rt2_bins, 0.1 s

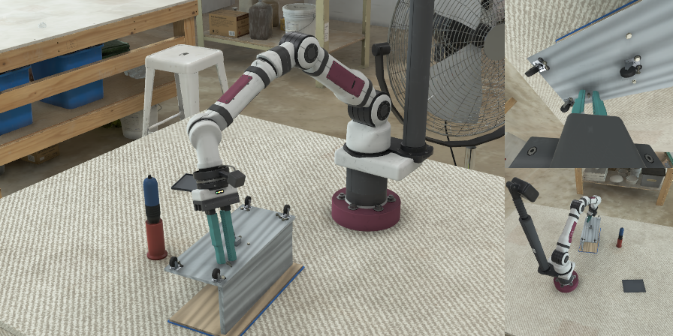R 531 -6 141, 16 30 -94, -94 33 -6, 13. Camera 1475 824 887, -71 -57 -41, -61 79 -3

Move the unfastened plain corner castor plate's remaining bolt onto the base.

0 128 128 130 128 128 128 212
